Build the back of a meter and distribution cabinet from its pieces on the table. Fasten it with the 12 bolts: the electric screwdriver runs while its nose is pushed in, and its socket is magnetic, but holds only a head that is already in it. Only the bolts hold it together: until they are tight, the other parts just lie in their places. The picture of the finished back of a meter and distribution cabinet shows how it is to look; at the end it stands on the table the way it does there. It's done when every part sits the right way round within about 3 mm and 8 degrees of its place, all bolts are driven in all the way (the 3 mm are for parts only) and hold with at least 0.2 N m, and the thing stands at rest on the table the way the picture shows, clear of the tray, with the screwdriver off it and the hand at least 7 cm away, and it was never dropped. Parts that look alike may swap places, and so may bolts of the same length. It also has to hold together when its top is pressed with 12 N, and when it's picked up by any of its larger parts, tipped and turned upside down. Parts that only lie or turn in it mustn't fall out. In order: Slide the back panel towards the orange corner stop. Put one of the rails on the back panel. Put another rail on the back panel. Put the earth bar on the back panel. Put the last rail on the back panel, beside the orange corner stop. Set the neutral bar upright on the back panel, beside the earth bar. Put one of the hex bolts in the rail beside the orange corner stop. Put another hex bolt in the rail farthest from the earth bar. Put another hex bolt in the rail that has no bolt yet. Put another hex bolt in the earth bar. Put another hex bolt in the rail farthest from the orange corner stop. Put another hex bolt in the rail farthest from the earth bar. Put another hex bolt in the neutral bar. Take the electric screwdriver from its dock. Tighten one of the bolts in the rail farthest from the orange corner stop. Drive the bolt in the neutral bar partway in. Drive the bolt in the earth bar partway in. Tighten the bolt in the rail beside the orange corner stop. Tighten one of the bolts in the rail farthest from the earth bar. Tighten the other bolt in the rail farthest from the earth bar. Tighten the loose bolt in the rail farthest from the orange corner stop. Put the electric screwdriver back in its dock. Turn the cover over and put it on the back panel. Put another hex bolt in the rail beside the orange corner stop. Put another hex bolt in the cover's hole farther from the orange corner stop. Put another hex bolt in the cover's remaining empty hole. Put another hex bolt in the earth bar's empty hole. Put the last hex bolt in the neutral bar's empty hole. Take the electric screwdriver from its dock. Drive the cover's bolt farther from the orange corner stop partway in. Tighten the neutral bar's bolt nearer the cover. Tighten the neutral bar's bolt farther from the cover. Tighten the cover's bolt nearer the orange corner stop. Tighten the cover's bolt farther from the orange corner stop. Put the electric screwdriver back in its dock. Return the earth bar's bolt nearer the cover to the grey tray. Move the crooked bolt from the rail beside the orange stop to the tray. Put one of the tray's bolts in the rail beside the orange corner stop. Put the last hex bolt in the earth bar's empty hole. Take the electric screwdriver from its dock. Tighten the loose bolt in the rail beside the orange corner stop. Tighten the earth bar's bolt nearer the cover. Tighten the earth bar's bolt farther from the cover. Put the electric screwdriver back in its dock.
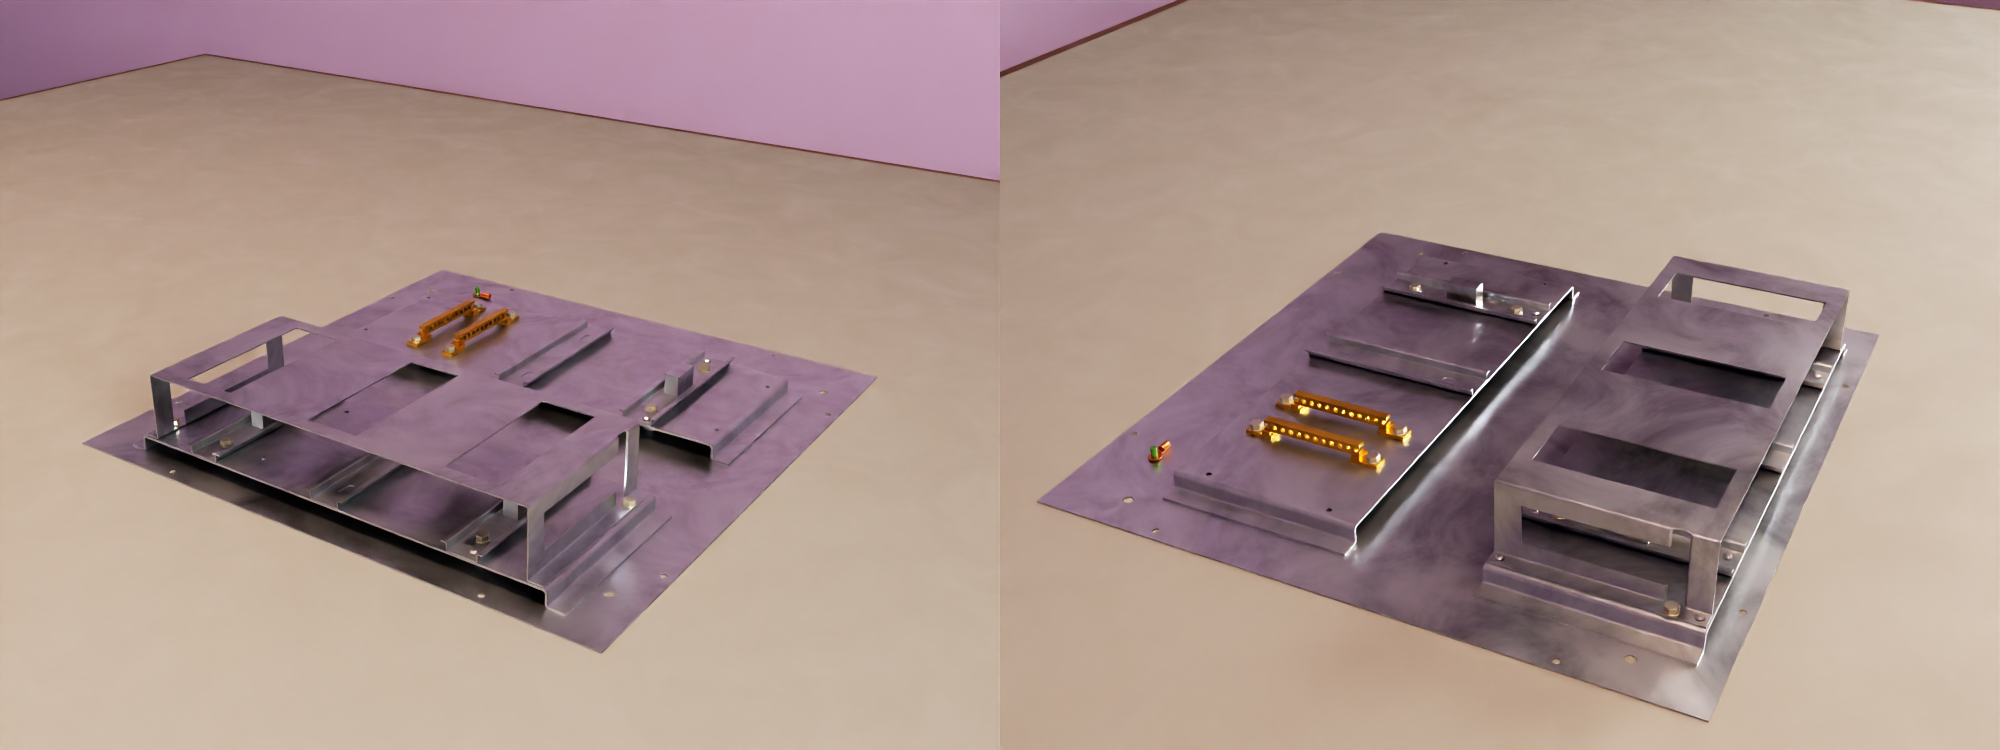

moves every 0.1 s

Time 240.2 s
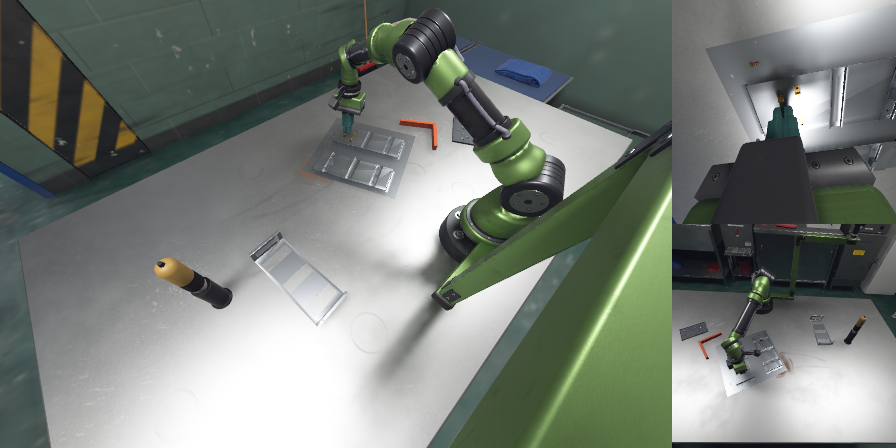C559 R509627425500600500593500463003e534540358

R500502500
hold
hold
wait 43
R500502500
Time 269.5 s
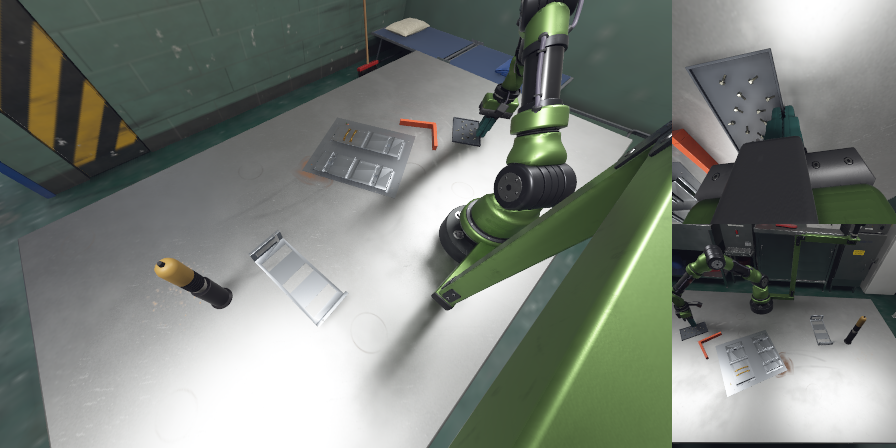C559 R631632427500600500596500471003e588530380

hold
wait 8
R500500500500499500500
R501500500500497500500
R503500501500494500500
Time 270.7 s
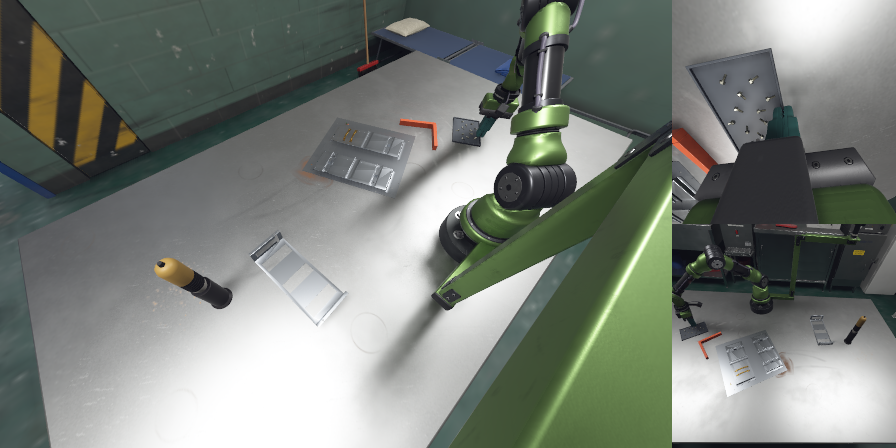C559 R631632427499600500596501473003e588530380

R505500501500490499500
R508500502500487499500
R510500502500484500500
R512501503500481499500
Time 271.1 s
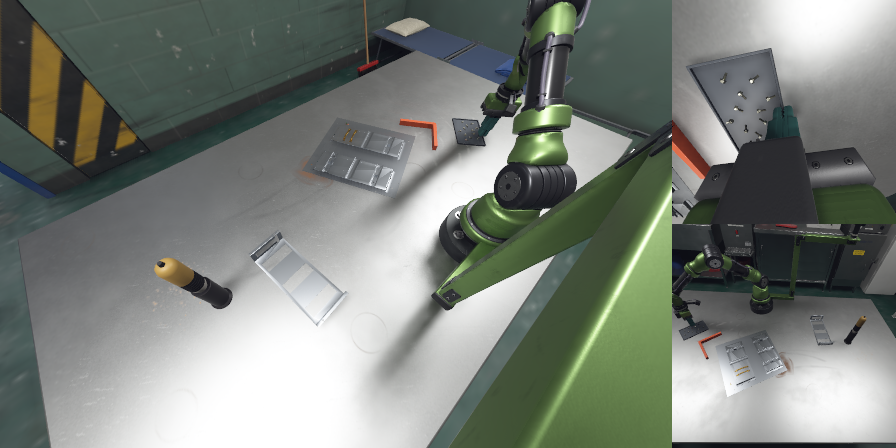C559 R634632428499600500599501490003e592530380

R512501503500479499500
R512501503500477499500
R512501503500476499500
R511501503500476499500
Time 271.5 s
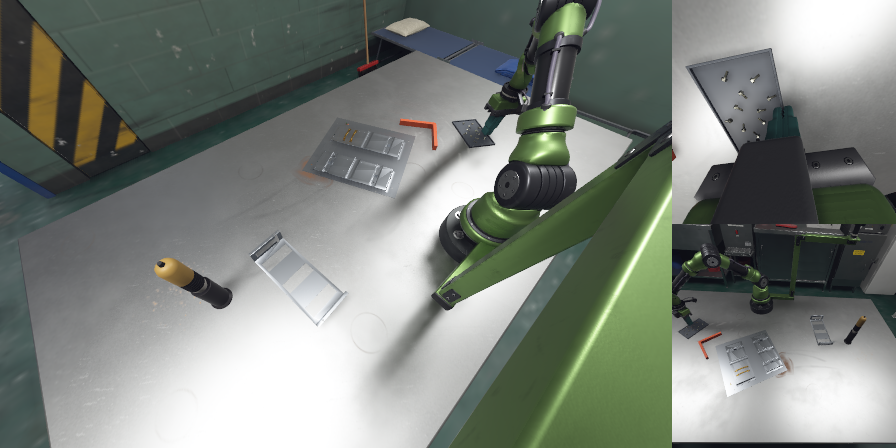C559 R638632430500600500598500520003e597530380

R510501503499477500500
R509500502500479500500
R508500501500480499500
R507500501499484499500
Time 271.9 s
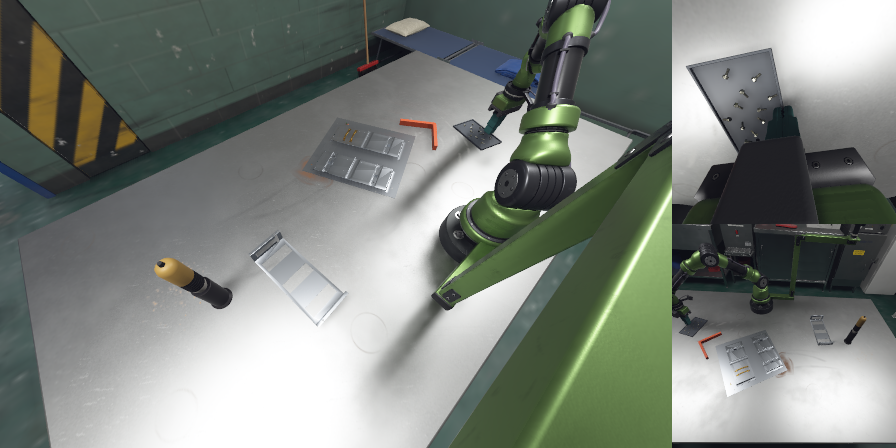C559 R640632431499600501590500544003e601531380

R506500500499487499500
R505500500500490499500
R504500499500493499500
R503500499
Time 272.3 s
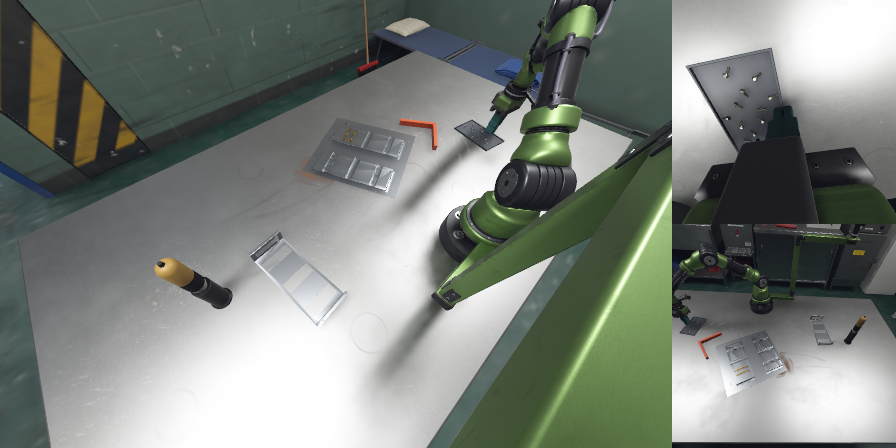C559 R642632432500600500585500553003e602531380

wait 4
R502500499500498500515
R502500499500498500507
hold
hold
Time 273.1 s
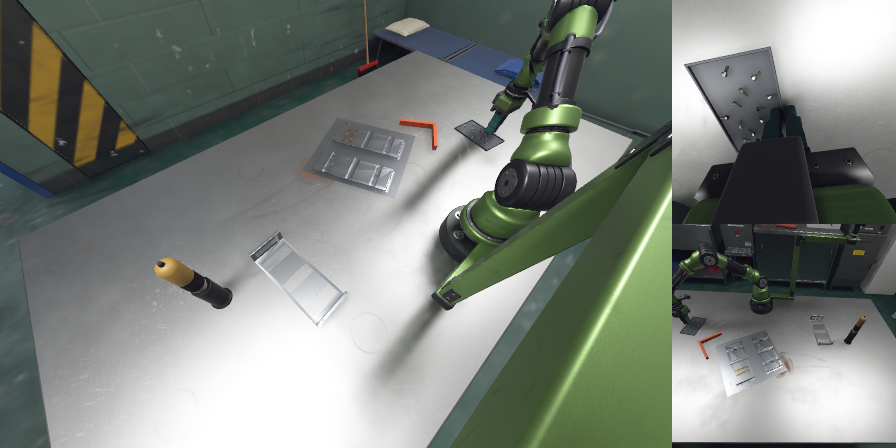C559 R642632432500600500584500554013e603532380

hold
hold
hold
R500497499
R500493499
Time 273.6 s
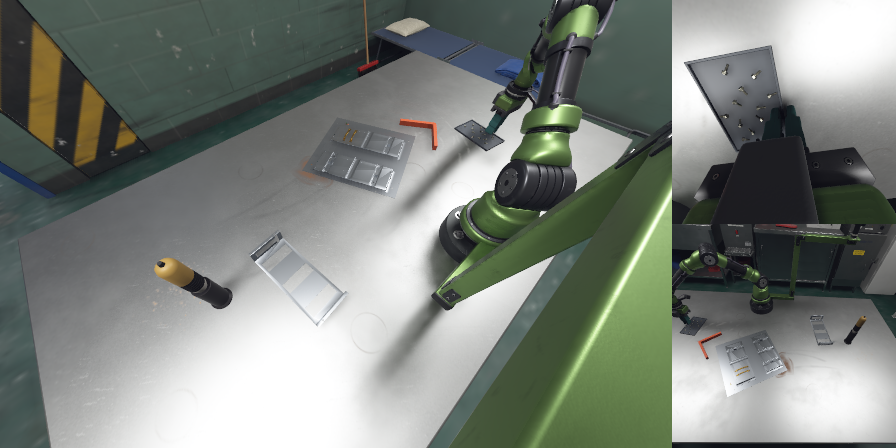C559 R642631431500600500584500555010e603531379

R500492500
R500493500
R500495500
hold
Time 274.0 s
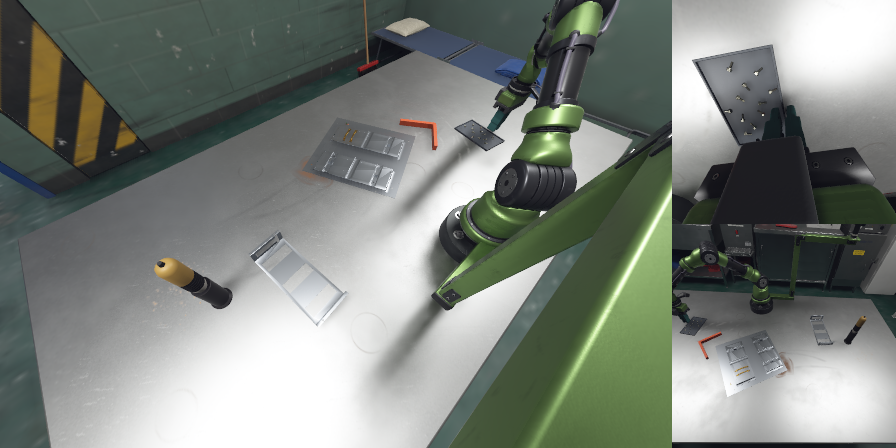C559 R642628431500600501584500555010e602530378

hold
hold
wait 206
R500500500499500500517
R500500499498498499500
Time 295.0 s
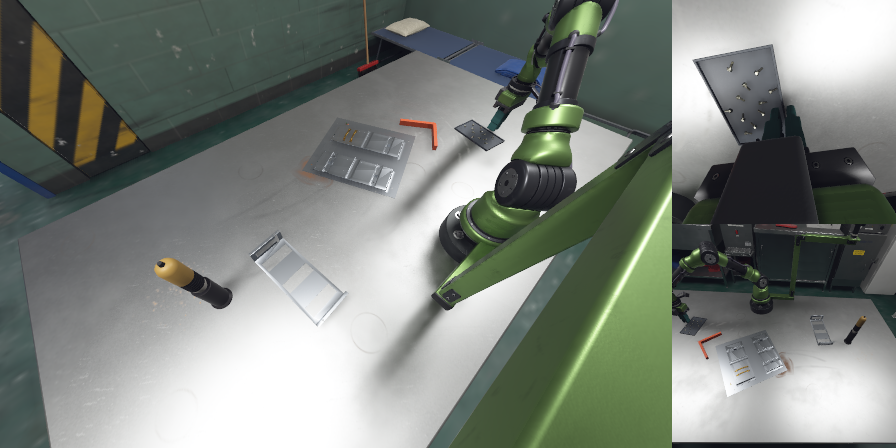C559 R642628431500600499584500555010e602530379

R499499498497496497500e491502503
R497498495493492493500
R495498493489488490500
R494497491485484486500
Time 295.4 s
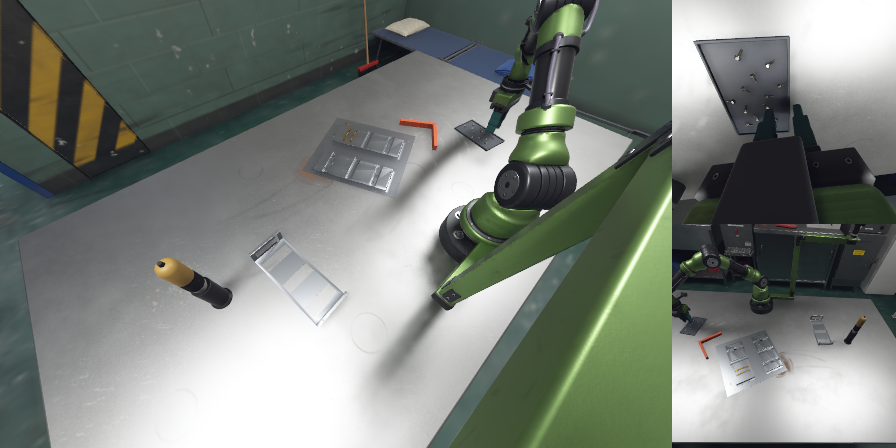C559 R641627429513598488574499567027e596531380

R493496488482480482500
R492497487483479479500
R492498488484479478500
R492498488486478476500
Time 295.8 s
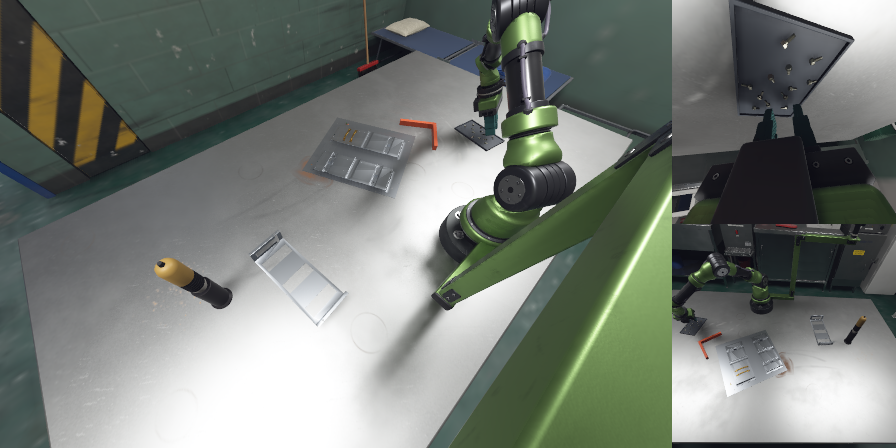C559 R637626423550583474548498588027e579534382

R492498487488478475500
R492500487490479475500
R493502488492479474500
R494502489495481476500
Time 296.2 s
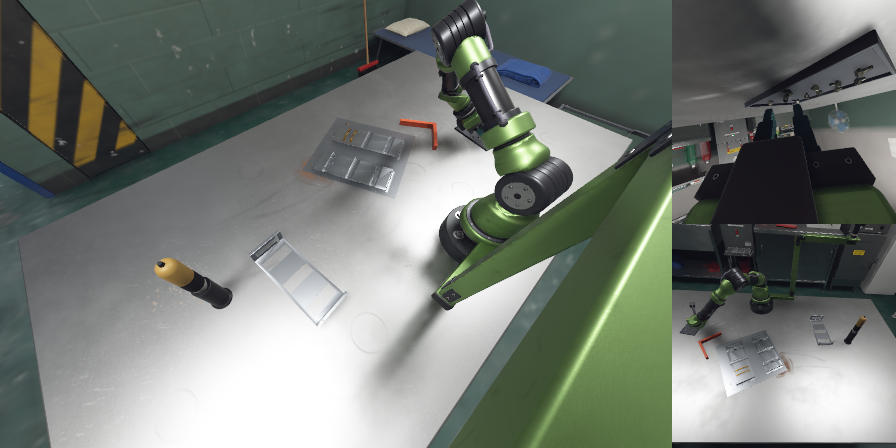C559 R634626418584553487516499599027e555542379

R495501490497484480500
R496501493498488486500e464529486
R497500496498493491500
R498500498499497495500
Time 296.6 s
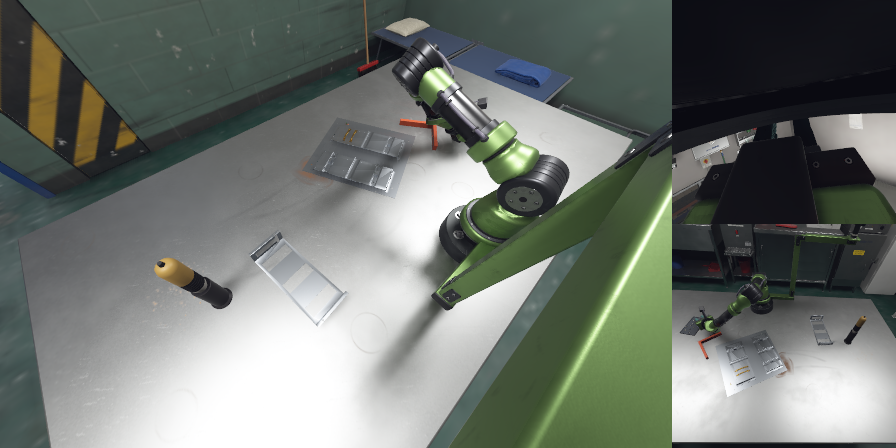C559 R632626415593536500500500600027e539554373

hold
hold
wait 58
R500500500500500500483
R500501499500500499500
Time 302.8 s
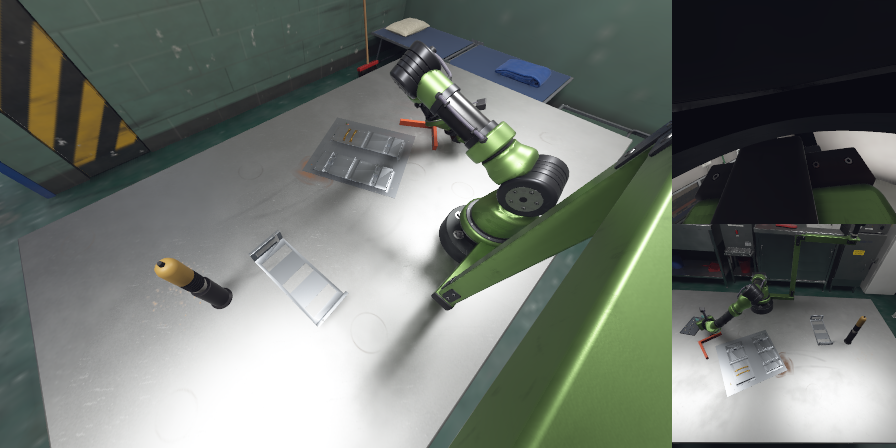C559 R632627415594535500500500600027e538555373

R500502499500501498500
R500503500500501498500
R500504500
R500505500
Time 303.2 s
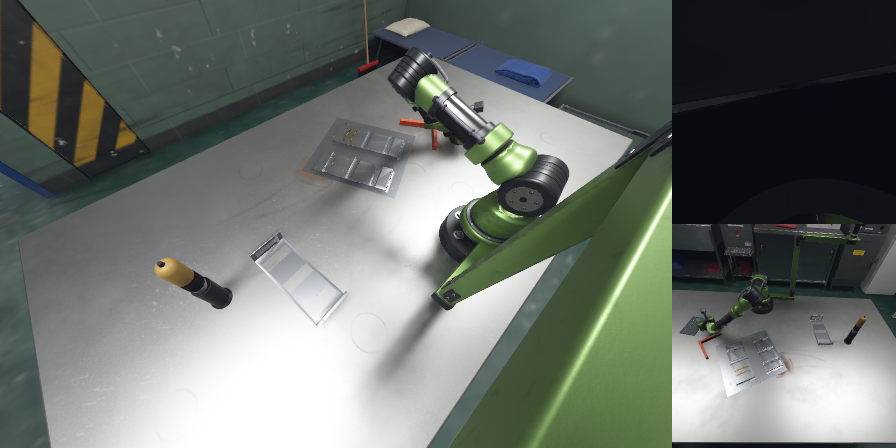C559 R632628415594533499501500600018e538557373

R500505500
hold
hold
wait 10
R499501500
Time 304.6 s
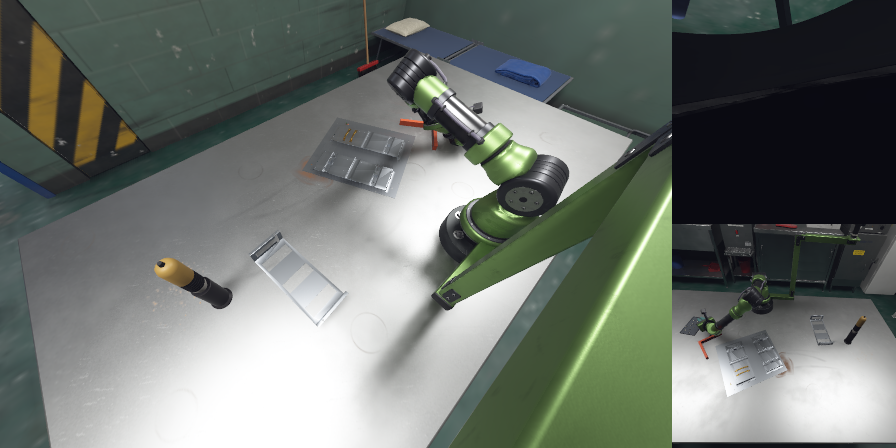C559 R632629415594533499501500600009e538558373

R499500500
R500500500
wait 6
R500500500500500500497
hold
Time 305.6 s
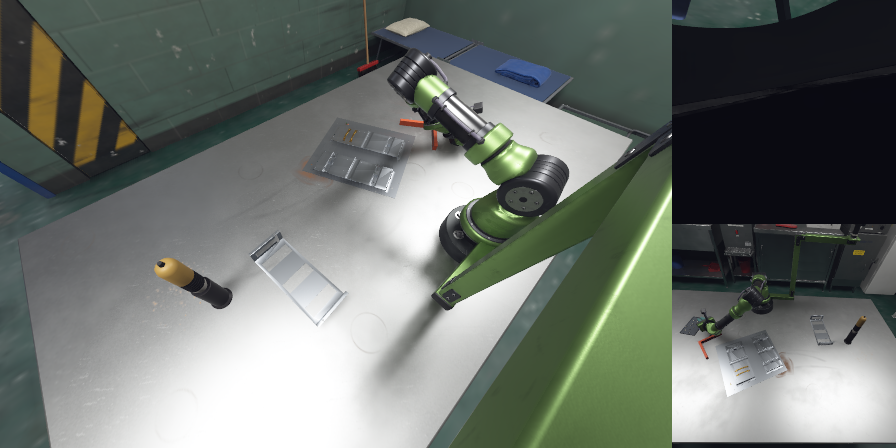C559 R632629415594533499501500600009e538558373

hold
R500500500500500500508
R500500500500500500497
hold
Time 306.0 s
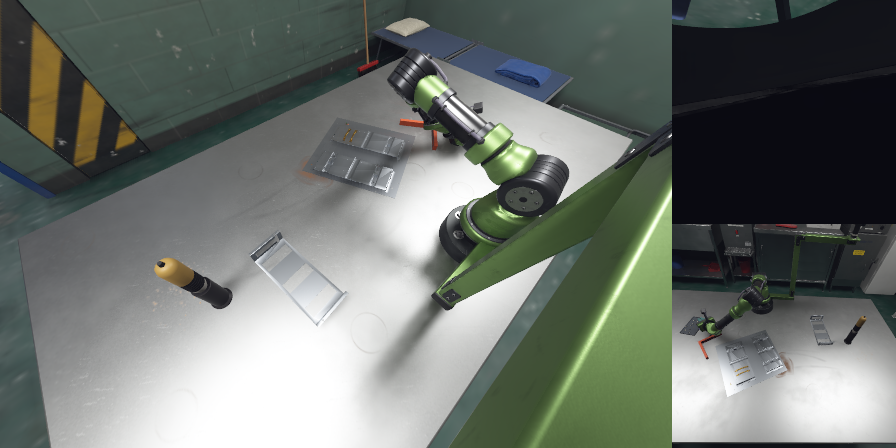C559 R632629415594533499501500600007e538558373

hold
R500500500500500500497
hold
hold
hold
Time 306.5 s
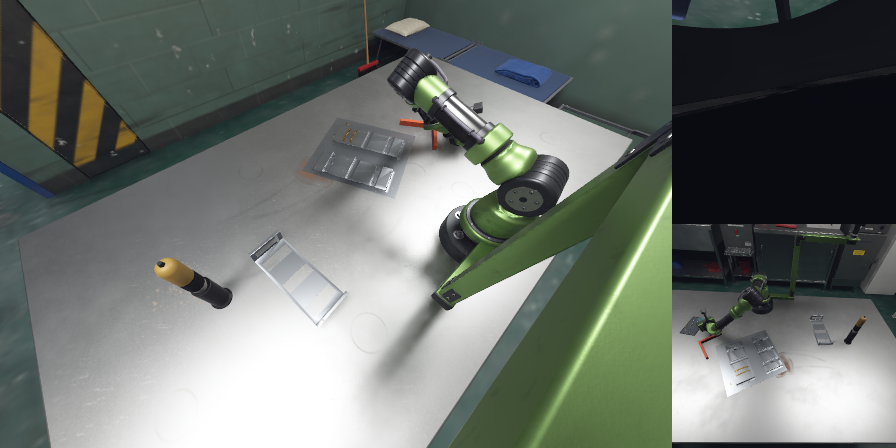C559 R632629415594533499501500600005e538558373

R500500500500500500508
hold
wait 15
R499497500500500500492
R498493500
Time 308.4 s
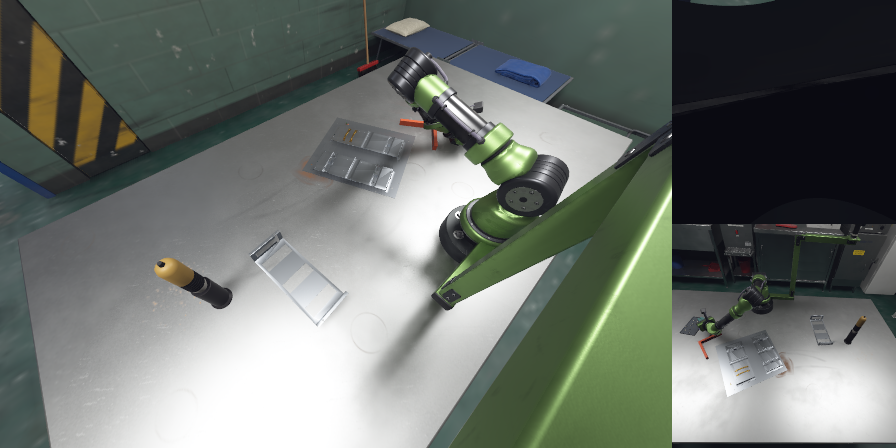C559 R632628415594533499501500600005e538557373

R493489501500497503500
R483487502499493507500
R473488502498489512500
R463488503497485516500
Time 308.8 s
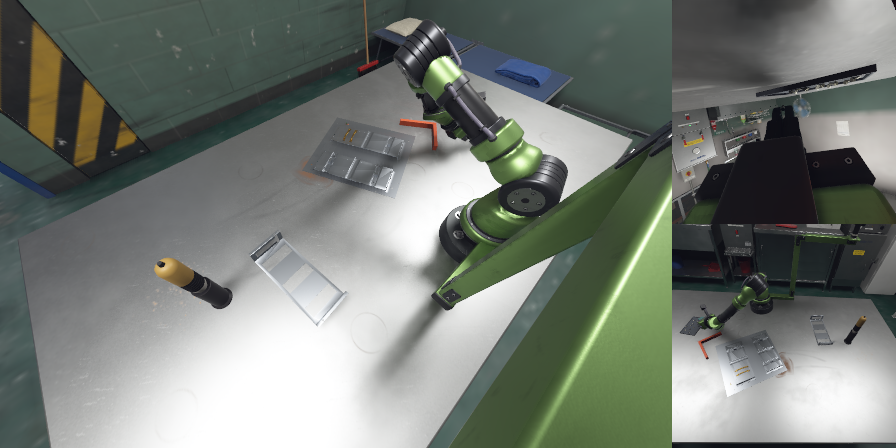C559 R623622416588546510488501599005e537546366

R455490503496481519500
R449493502494479522500
R445495502492478522500
R443496503490478522500
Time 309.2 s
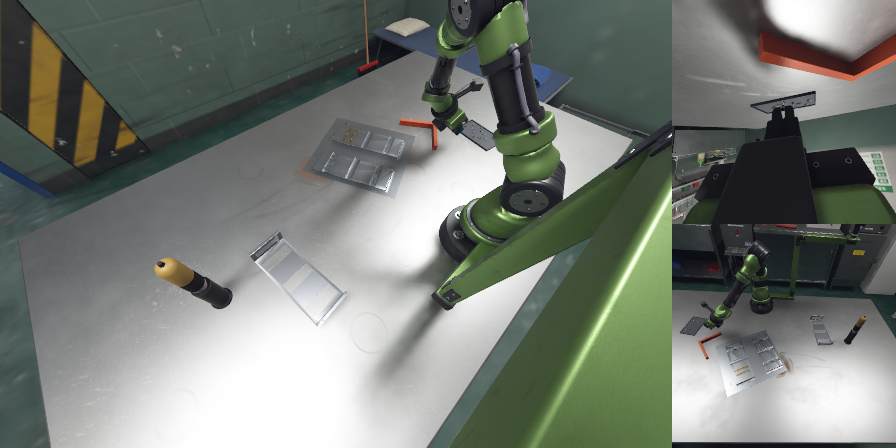C559 R599619417562573529456502590005e548521351

R443499504487478522500
R444501505486477521500
R445502505485477519500
R445504504483477517500
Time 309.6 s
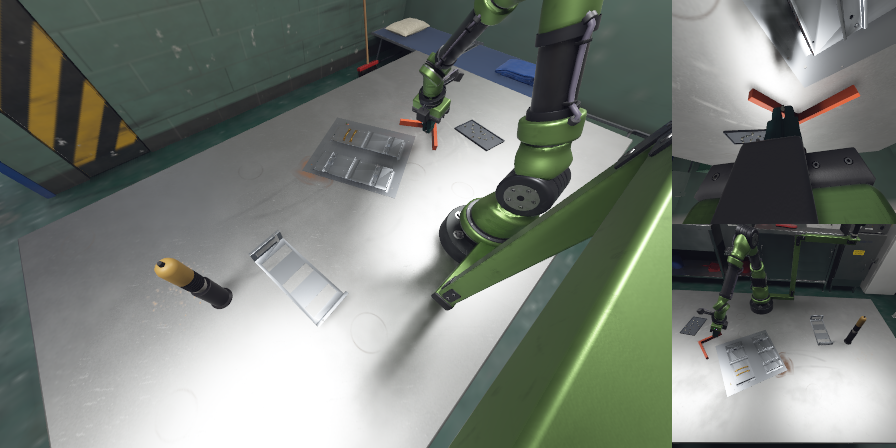C559 R578620418531591528430502572005e567511349

R447506503482478516500
R451509503482479514500
R458510503483482511500
R466510502486486509500
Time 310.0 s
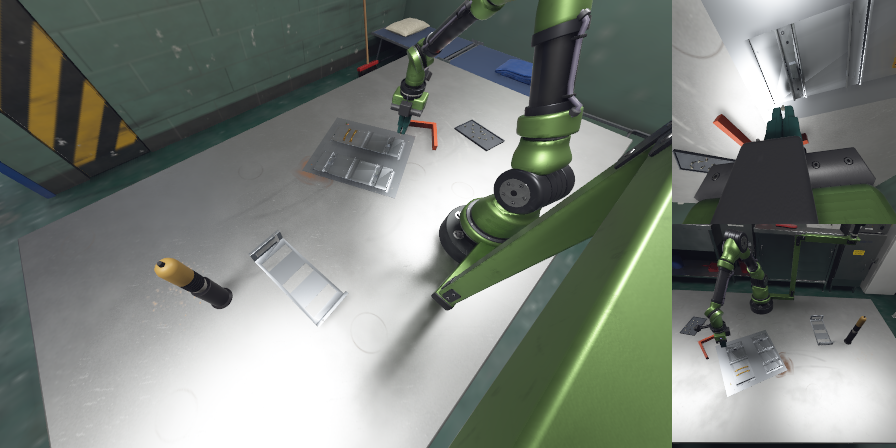C559 R554623420504600505410501544005e572514359

R476510501491491506500
R488510501495496503500
R496508501498498502500
R499505500
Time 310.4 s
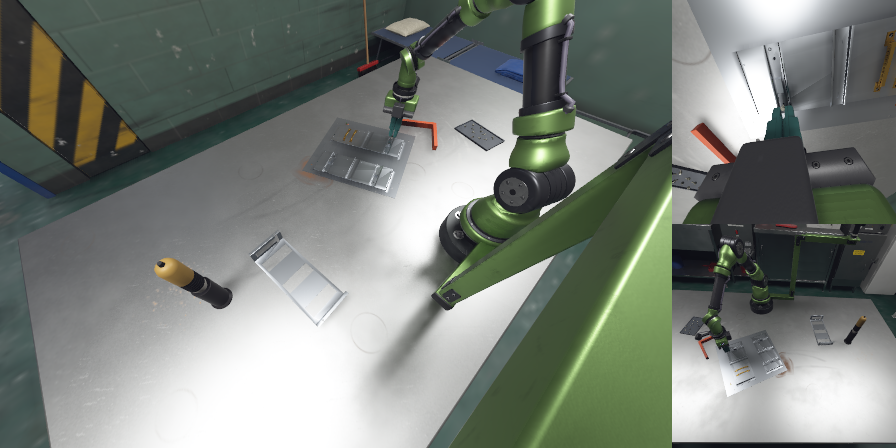C559 R550627420499600499407500537005e572519366

hold
R500500500
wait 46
R500501500
R499502500
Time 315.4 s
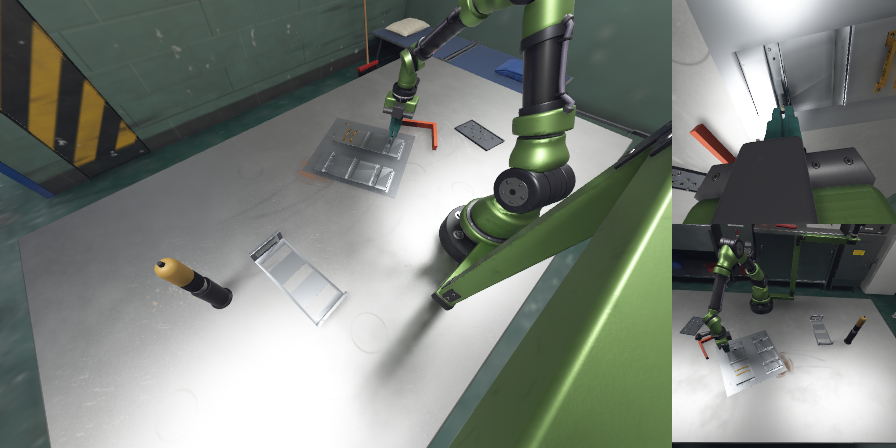C559 R549627420499600499407500537005e573519366

R499503500500500499500
R499503500
R500503500
hold
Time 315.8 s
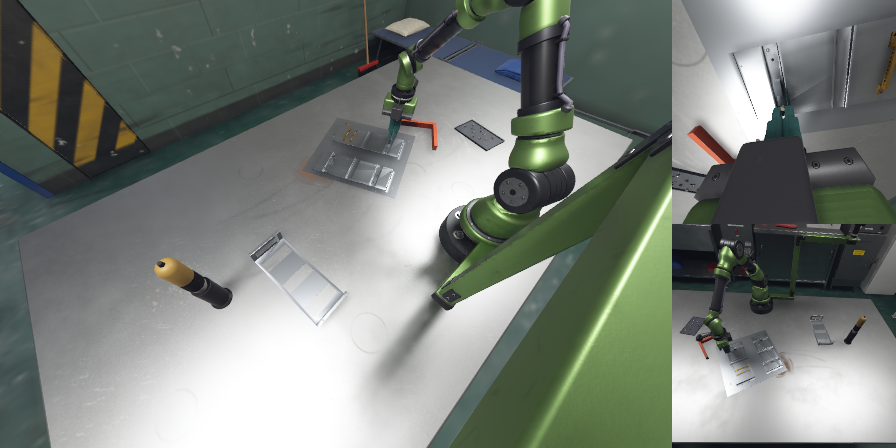C559 R549628420500600499407500537005e572519366

hold
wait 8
R500502500
R500503500
hold
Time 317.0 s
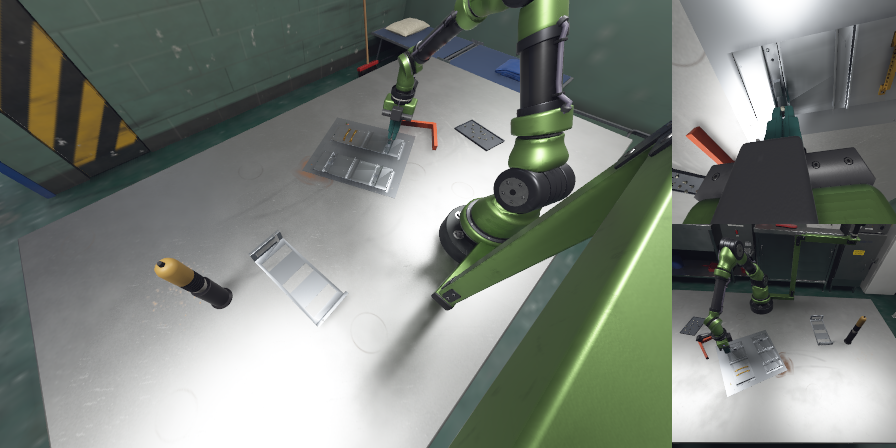C559 R549629420500600499407500537005e572520367

R500501500500500501500
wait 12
R499501499
hold
R500501499
hold
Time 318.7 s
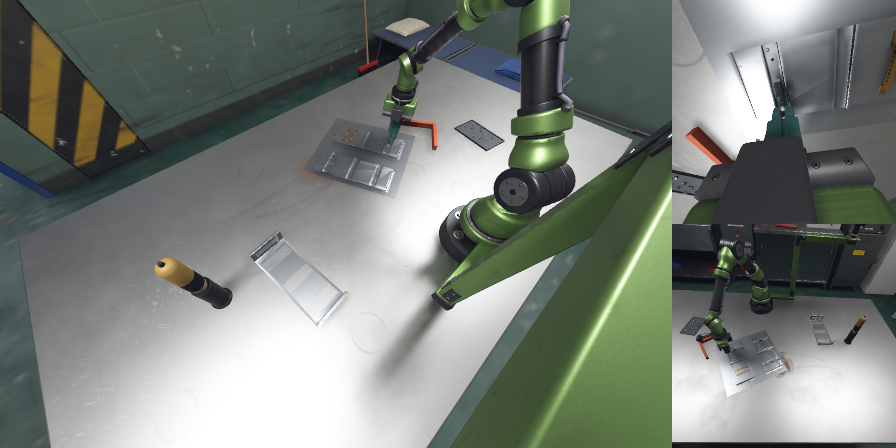C559 R549629420499600499407500537005e572520367

R501502500
hold
R500502501
hold
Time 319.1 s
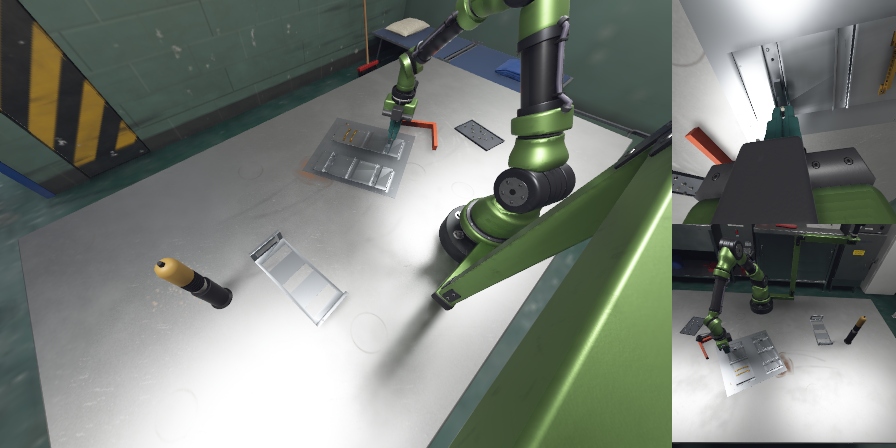C559 R549629420499600499407500537005e572520367

R499501501
R499501500
hold
R500501500
hold
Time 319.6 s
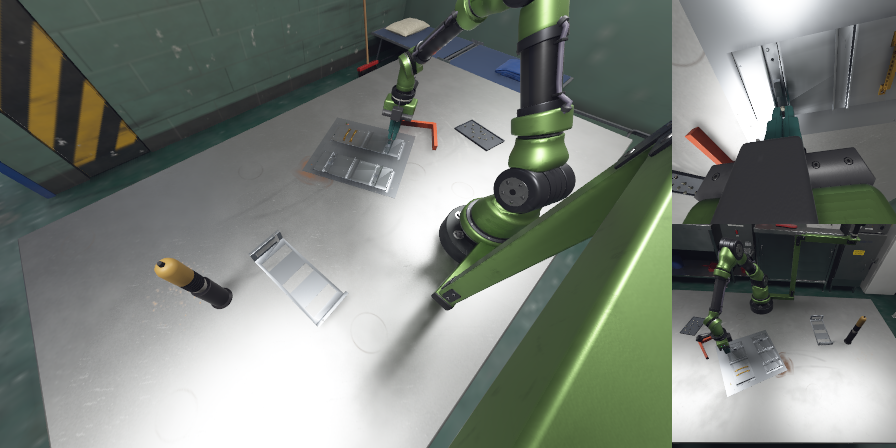C559 R549629420499600499407500537005e572520367

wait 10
R500500500
hold
hold
R500499500
hold
hold
hold
hold
hold
hold
hold
hold
R500499500500500500514
R500499500500500500511
hold
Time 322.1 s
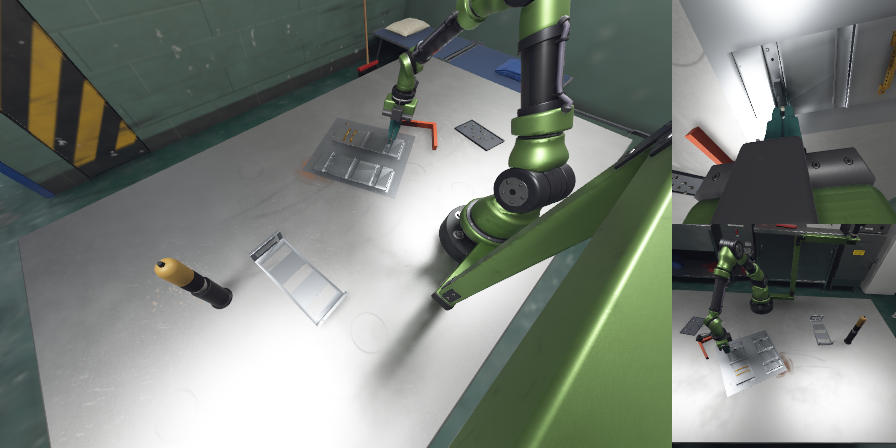C559 R549629420499600499407500537005e572520367

hold
hold
hold
hold
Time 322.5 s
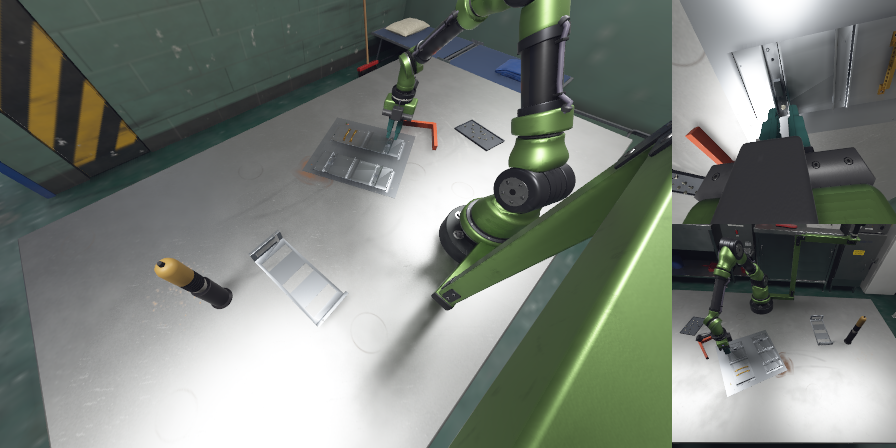C559 R549629420499600499407500537016e572520367

R500499500
R500497500
R500496500
R500496500500500500510
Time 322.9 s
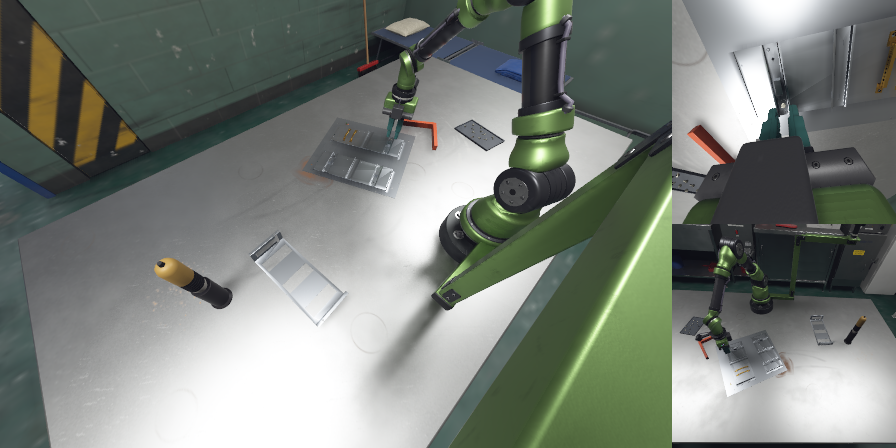C559 R549628420499600499407500537016e572519366

R500496500
R500496500
hold
hold
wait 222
